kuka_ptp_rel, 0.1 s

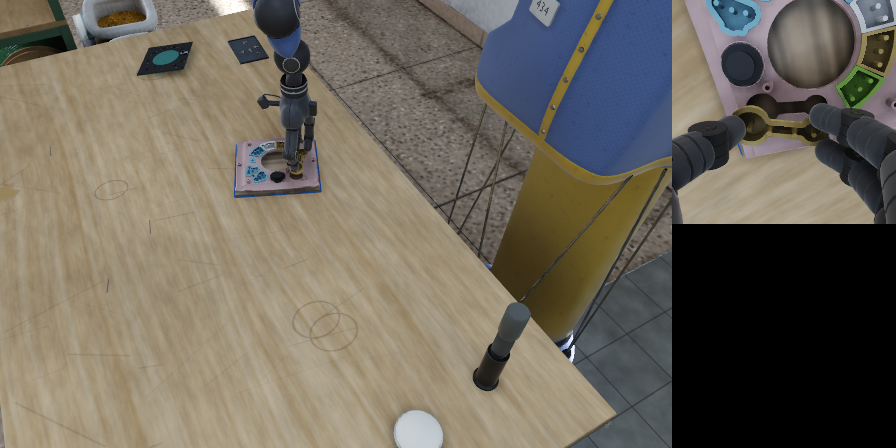R joints 94 64 -118 131 -69 -15 -78, 502 -360 836, 0 1 -100, -62 -79 -1, 52, tips 0 -42 177, 15 29 178, -15 37 178. Torso joints 741. Base. Camera 876 565 1696, -31 -59 -75, -89 45 1

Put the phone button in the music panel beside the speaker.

PTP_REL {A1 -0.21, A2 0.18, A3 -0.01, A4 -0.37, A5 0.21, A6 0.00, A7 -2.89}
GRIP(37.7)
